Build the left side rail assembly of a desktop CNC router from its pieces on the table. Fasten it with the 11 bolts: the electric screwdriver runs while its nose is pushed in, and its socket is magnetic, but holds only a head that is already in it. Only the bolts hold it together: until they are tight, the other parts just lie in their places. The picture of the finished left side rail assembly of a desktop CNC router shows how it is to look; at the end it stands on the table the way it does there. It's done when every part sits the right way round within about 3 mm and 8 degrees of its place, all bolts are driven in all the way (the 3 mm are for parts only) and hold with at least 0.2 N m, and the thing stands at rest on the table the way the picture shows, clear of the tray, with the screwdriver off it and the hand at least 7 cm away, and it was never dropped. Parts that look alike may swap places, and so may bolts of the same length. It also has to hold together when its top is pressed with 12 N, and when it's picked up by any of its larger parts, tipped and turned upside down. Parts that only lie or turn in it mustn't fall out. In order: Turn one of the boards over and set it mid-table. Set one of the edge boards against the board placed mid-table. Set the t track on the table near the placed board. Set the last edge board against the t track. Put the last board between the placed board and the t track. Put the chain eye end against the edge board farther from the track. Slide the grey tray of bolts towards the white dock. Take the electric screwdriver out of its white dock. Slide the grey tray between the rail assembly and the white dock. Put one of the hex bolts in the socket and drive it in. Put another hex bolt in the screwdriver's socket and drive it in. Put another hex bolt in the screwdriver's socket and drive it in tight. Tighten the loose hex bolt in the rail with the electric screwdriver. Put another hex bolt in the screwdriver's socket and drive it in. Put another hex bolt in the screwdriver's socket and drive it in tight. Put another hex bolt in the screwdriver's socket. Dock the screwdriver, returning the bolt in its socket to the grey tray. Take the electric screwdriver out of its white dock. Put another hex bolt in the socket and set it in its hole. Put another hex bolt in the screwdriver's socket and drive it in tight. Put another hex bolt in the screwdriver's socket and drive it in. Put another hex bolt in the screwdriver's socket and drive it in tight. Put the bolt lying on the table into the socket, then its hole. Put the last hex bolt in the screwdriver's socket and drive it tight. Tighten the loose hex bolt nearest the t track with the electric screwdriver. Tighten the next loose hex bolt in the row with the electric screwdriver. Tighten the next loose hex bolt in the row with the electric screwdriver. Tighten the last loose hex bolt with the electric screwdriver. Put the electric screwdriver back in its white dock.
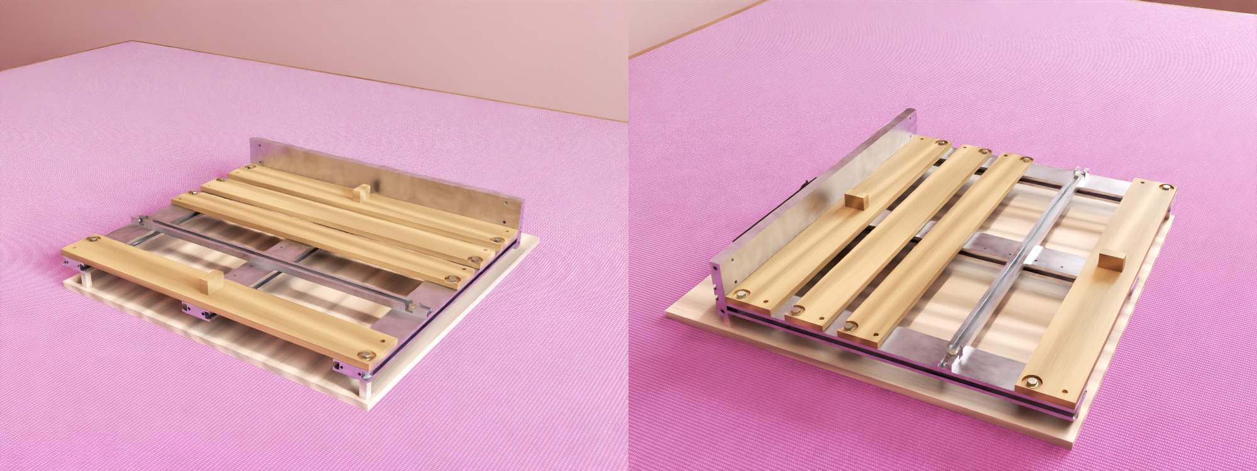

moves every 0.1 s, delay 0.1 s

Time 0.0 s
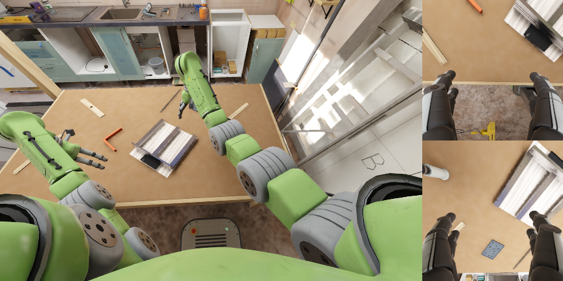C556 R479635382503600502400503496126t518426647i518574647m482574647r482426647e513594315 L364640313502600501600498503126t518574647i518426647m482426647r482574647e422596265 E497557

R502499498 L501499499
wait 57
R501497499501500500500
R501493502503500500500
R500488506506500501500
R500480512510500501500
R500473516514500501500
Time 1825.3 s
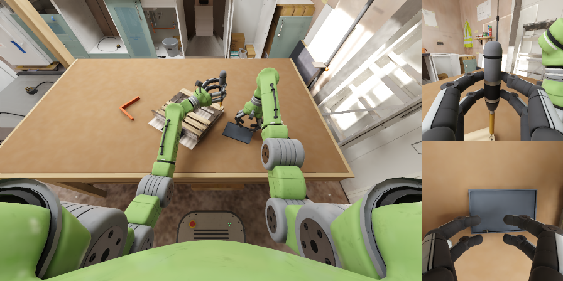C558 R545649364487598483408494540035t518475631i518525631m482525630r482475630e550595298 L510611394578497563563503422023t519519646i518480646m482480646r482520645e454622278 E500558

hold
Lt499470484
hold
hold
hold
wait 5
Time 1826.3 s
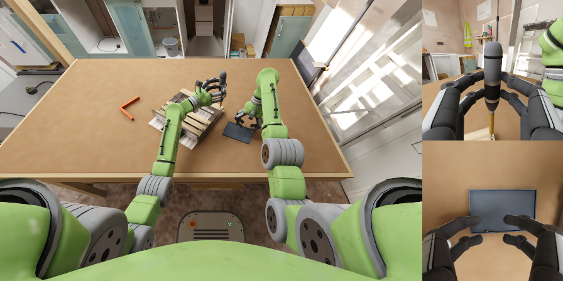C558 R545649364487598483408494539035t518475631i518525631m482525630r482475630e550595297 L510611394578497563563503422023t518519646i518480646m482480646r482519645e454622278 E500558

hold
hold
hold
hold
hold
Li500544473
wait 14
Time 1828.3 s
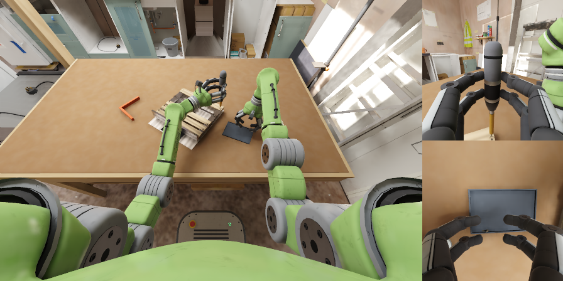C558 R545649364487598483408494539035t518475631i518525631m482525630r482475630e550595297 L510611394578497563563503422023t518519646i518480646m482480646r482519645e454622278 E500558

hold
hold
hold
hold
hold
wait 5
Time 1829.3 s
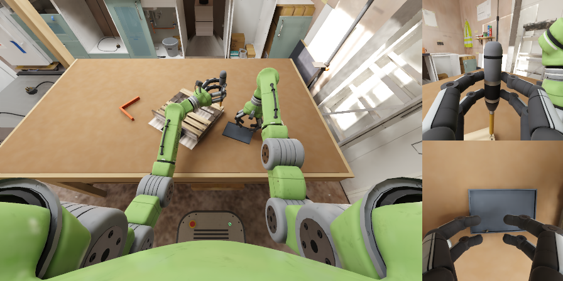C558 R545649364487598483408494539035t518475631i518525631m482525630r482475630e550595297 L510611394578497563563503422023t518519646i518480646m482480646r482519645e454622278 E500558

hold
hold
hold
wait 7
L500499499
L500501498
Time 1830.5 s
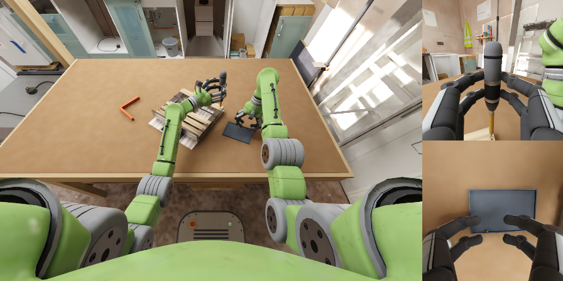C558 R545649364487598483408494539035t518475631i518525631m482525630r482475630e550595297 L510611394578497563563503422023t518519646i518480646m482480646r482519645e454622278 E500558

L499503497
L499504498
L500504499
L501504499
L500503499
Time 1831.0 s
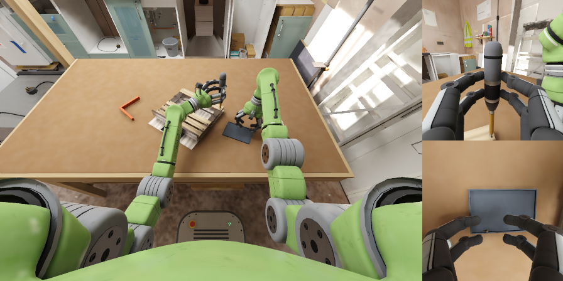C558 R545649364487598483408494539035t518475631i518525631m482525630r482475630e550595297 L510614393578497563563503422023t518519646i518480646m482480646r482519645e454623278 E500558

L500501499
L500501498
L500501498
L499501499
L499500499t501470484
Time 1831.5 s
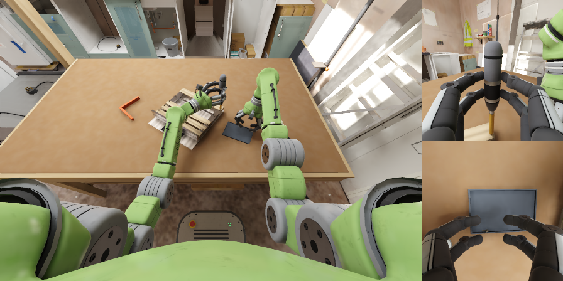C558 R545649364487598483408494539035t518475631i518525631m482525630r482475630e550595297 L510615393578497563563502422023t518519646i518480646m482480646r482519645e454624278 E500558

hold
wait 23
L499499499
L499500499
L499503500
L500505499
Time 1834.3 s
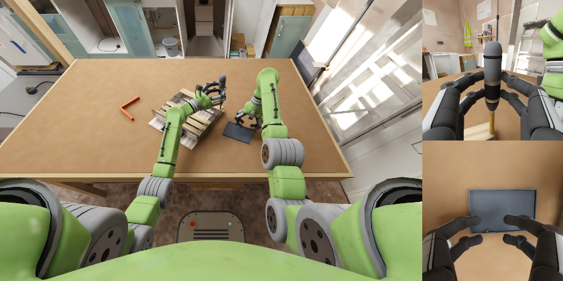C558 R545649364487598483408494539035t518475631i518525631m482525630r482475630e550595297 L509616393578497563563503422023t519519646i518480646m482480646r482520645e453624278 E500558

L499505498
L499506498
hold
L500504499
hold
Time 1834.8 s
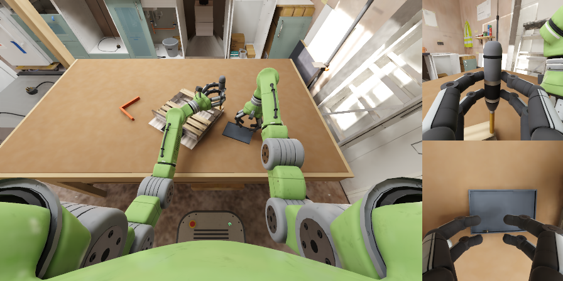C558 R545649365487598483408494539035t518475631i518525631m482525630r482475630e551595298 L509617394578496563563503422023t519519646i518480646m482480646r482520645e453624278 E500558

hold
hold
hold
Lt499470484
hold
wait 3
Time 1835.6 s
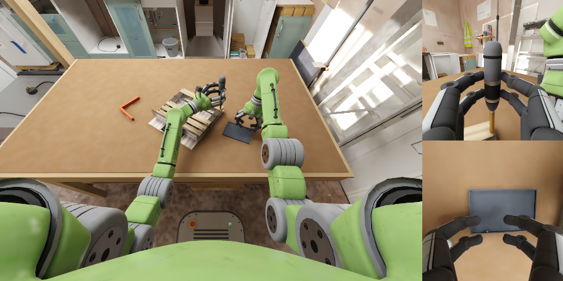C558 R545649365487598483408494539035t518475631i518525631m482525630r482475630e550595298 L509617394578496563563503422023t518519646i518480646m482480646r482520645e453624278 E500558

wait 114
L500502499
L500499499
L500493499
L500486499
L500479499
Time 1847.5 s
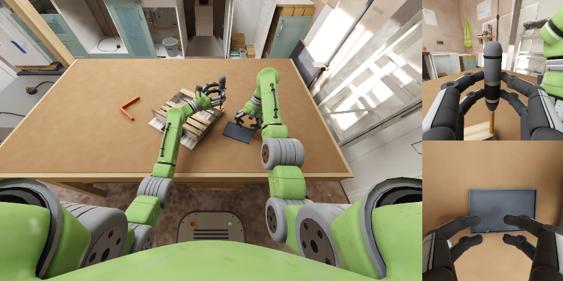C558 R545649364487598483408494539035t518475631i518525631m482525630r482475630e550595298 L509617393578497563563502422023t518519646i518480646m482480646r482520645e453624278 E500558

L500483498
L500489498
L499494498
hold
L500499499
